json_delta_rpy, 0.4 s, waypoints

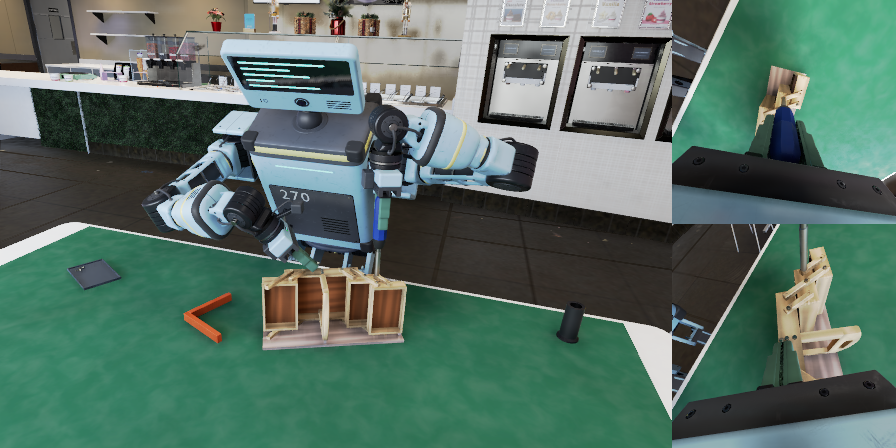R 422 119 911, -36 61 -71, 86 50 0, 2. L 401 269 1035, 0 0 -100, 90 43 0, 28. Base. Camera 1278 437 1386, -89 -27 -38, -31 95 3

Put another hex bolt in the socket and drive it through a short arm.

{"right": {"position": {"x": 0.5, "y": 0.7, "z": -1.6}, "rotation": {"roll": -0.1, "pitch": 0.0, "yaw": 0.0}, "grip": 0.00}, "left": {"position": {"x": 0.8, "y": -0.7, "z": 2.0}, "rotation": {"roll": 0.0, "pitch": 0.3, "yaw": -0.2}, "grip": 0.00}, "base": {"forward": -0.1, "left": 0.1, "turn_left": 0.0}}
